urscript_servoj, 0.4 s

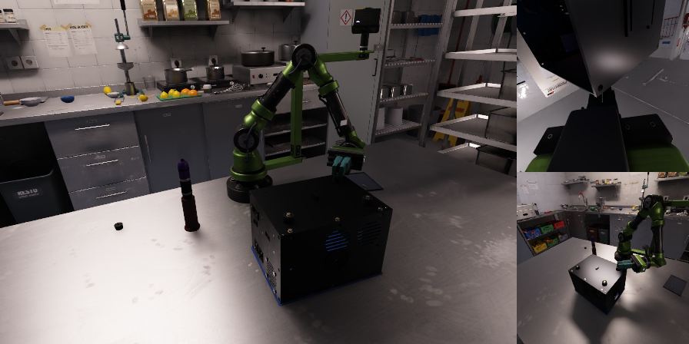R joints -63 32 -13 122 -113 112 -64, 355 100 209, 62 -78 3, 78 62 0, 7. Camera 886 -369 524, -83 38 -42, 43 90 -3
servoj([-1.0909, 0.5603, -0.2324, 2.1275, -1.9644, 1.9467, -1.1160])
rq_move(236)

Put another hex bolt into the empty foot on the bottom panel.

servoj([-1.0923, 0.5560, -0.2339, 2.1277, -1.9648, 1.9470, -1.1201])
rq_move(179)
